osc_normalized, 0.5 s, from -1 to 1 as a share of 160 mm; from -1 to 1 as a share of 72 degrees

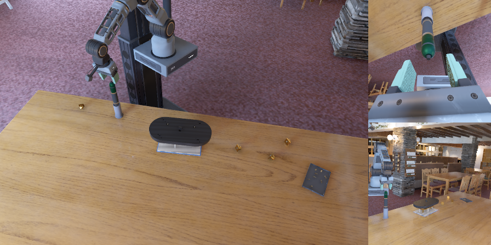R 138 -454 268, -6 20 -98, -96 -28 0, 59. Base. Camera 1105 -1019 1088, -44 52 -73, 75 66 1

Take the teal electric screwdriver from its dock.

[0.003, 0.015, -0.331, -0.002, -0.003, -0.005, -0.27, 0.000, 0.000, 0.000]
